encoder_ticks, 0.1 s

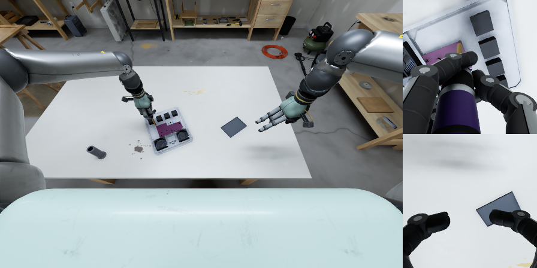R joints 113 64 -114 118 -82 7 43, 447 -342 267, -1 0 -100, -17 99 0, 40, tips 0 -30 129, 23 103 129, 0 28 131, -23 96 135. L joints 99 37 -124 82 -59 8 -44, 608 289 149, 7 -2 -100, 100 -1 7, 24, tips 0 8 144, 23 -1 147, 0 -33 146, -23 10 140. Torso joints 800. Base. Head 0 60. Camera 122 -1 749, 50 0 -87, 0 -100 0
3334,2776,748,3391,1112,2130,2534,40,0,-30,129,23,103,129,0,28,131,-23,96,135,3169,2474,641,2985,1378,2140,1542,24,0,8,144,23,-1,147,0,-33,146,-23,10,140,800,0,0,2048,2047,2732

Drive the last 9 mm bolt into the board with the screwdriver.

3334,2777,748,3392,1111,2129,2535,40,0,-29,130,23,103,129,0,28,131,-23,100,131,3162,2471,641,2979,1384,2138,1542,9,0,-9,135,23,-1,147,0,-6,138,-23,11,139,800,0,0,2048,2047,2732
